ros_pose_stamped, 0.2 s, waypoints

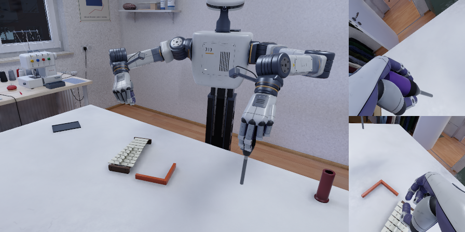R 520 -262 266, -11 30 -95, 94 34 0, 0, tips 17 37 106, 19 58 108, 6 44 74, -10 40 66, -22 39 59. L 745 219 292, 0 0 -100, -98 17 0, 27, tips 15 -23 124, 24 -65 125, 7 -65 125, -10 -44 56, -22 -42 51. Base. Camera 1380 239 617, -87 -32 -38, -35 94 1
right_pose: {position: {x: 0.5204, y: -0.2616, z: 0.2661}, orientation: {x: -0.568, y: -0.808, z: -0.091, w: 0.130}}
right_gripper: {position: 0.0000}
right_thumb: {thumb_x: 0.0173, thumb_y: 0.0367, thumb_z: 0.1062}
right_index: {index_x: 0.0187, index_y: 0.0577, index_z: 0.1077}
right_middle: {middle_x: 0.0062, middle_y: 0.0435, middle_z: 0.0740}
right_ring: {ring_x: -0.0100, ring_y: 0.0401, ring_z: 0.0660}
right_little: {little_x: -0.0215, little_y: 0.0390, little_z: 0.0591}
left_pose: {position: {x: 0.7448, y: 0.2189, z: 0.2925}, orientation: {x: -0.643, y: 0.766, z: -0.001, w: 0.000}}
left_gripper: {position: 0.0273}
left_thumb: {thumb_x: 0.0151, thumb_y: -0.0226, thumb_z: 0.1238}
left_index: {index_x: 0.0242, index_y: -0.0648, index_z: 0.1254}
left_middle: {middle_x: 0.0065, middle_y: -0.0648, middle_z: 0.1254}
left_ring: {ring_x: -0.0102, ring_y: -0.0437, ring_z: 0.0563}
left_little: {little_x: -0.0216, little_y: -0.0418, little_z: 0.0505}
base: {forward: 0.0000, left: 0.0000, turn_left: 0.000}

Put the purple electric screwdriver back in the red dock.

right_pose: {position: {x: 0.5200, y: -0.2618, z: 0.2664}, orientation: {x: -0.568, y: -0.808, z: -0.092, w: 0.130}}
right_gripper: {position: 0.0004}
right_thumb: {thumb_x: 0.0173, thumb_y: 0.0369, thumb_z: 0.1063}
right_index: {index_x: 0.0186, index_y: 0.0570, index_z: 0.1077}
right_middle: {middle_x: 0.0064, middle_y: 0.0435, middle_z: 0.0737}
right_ring: {ring_x: -0.0100, ring_y: 0.0401, ring_z: 0.0663}
right_little: {little_x: -0.0214, little_y: 0.0393, little_z: 0.0589}
left_pose: {position: {x: 0.7391, y: 0.2259, z: 0.2935}, orientation: {x: -0.626, y: 0.780, z: -0.001, w: 0.000}}
left_gripper: {position: 0.0124}
left_thumb: {thumb_x: 0.0180, thumb_y: -0.0585, thumb_z: 0.1098}
left_index: {index_x: 0.0214, index_y: -0.0488, index_z: 0.1201}
left_middle: {middle_x: 0.0055, middle_y: -0.0518, middle_z: 0.1202}
left_ring: {ring_x: -0.0101, ring_y: -0.0435, ring_z: 0.0559}
left_little: {little_x: -0.0212, little_y: -0.0416, little_z: 0.0512}
base: {forward: 0.0000, left: -0.0001, turn_left: 0.000}
